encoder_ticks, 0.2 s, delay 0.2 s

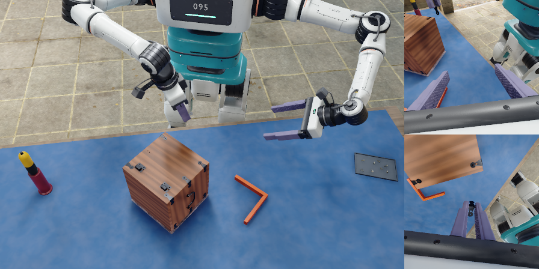R joints 108 17 -104 84 -56 78 -64, 443 2 273, -18 22 -96, -82 -58 2, 14. L joints 91 77 -108 91 -32 79 -96, 377 279 217, -18 -81 -55, -98 15 11, 104. Torso joints 388. Base. Camera 1166 181 1091, -62 -11 -78, -17 98 1
3282,2244,870,3000,1408,2935,1316,14,3084,2921,818,3082,1680,2950,953,104,388,0,0,2048

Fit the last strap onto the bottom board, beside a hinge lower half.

3377,2250,732,2934,1415,2950,1689,9,3113,2979,833,3025,1529,3033,864,120,386,0,0,2048
